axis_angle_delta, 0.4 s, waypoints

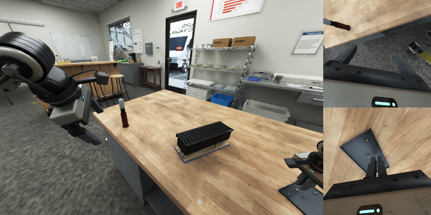R 481 -436 42, 11 -13 -99, 95 30 7, 6. L 347 281 289, 42 0 -91, -78 -51 -36, 108. Base. Camera 129 22 486, 87 22 -45, 24 -97 0

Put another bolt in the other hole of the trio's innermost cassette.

right position: 3.2 4.8 1.9; rotation: -0.08 -0.39 -0.92 33.1; gripper: 0.0
left position: 0.0 0.0 0.0
base: 0.0 0.0 0.0
